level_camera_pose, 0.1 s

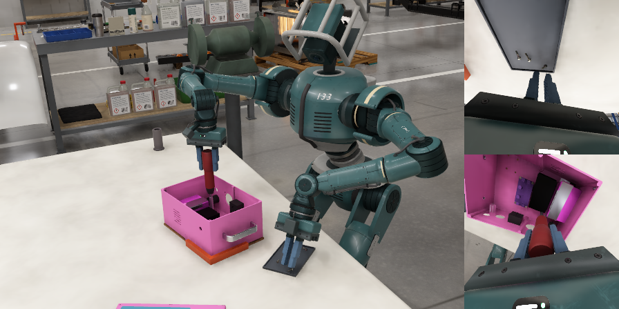R -102 639 1491, 0 100 -1, -94 1 35, 34. L 110 799 1202, -29 89 -34, 76 0 -65, 12. Base. Camera 833, -2 38 93, 100 5 0
R474660623500600499406501535034 L528700551471589466576500435012 B500500500

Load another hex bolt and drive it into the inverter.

R475660622500600499406500534000
